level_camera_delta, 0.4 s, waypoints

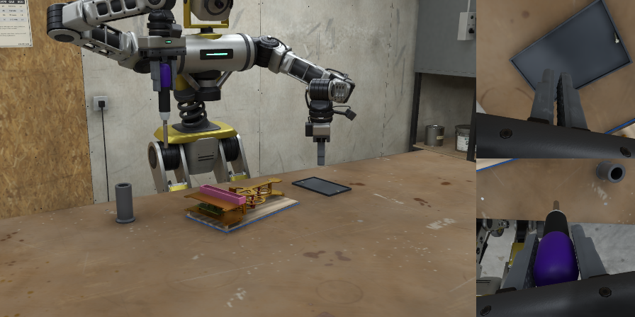R -184 135 1231, 0 100 0, -72 0 -69, 35. L 240 372 1389, 5 99 9, -14 10 -98, 6. Base. Camera 450, 0 25 97, 100 1 0

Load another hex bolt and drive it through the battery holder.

R500499500500500500465 L486503507514568504502 B500500500
